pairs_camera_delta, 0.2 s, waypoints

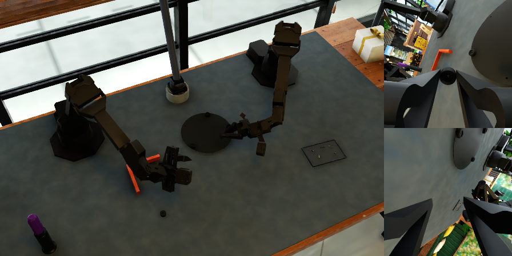R -11 134 1460, 67 -3 75, 11 -98 -13, 41. L 118 27 1550, -93 28 23, 29 21 93, 20. Camera 1310, 0 -65 -76

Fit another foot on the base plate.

R: position x=-26 y=+36 z=-8 rotation rx=-6.0 ry=-9.3 rz=+10.5 grip=-5 | L: position x=+1 y=+4 z=+12 rotation rx=-6.9 ry=+14.2 rz=+0.3 grip=-5
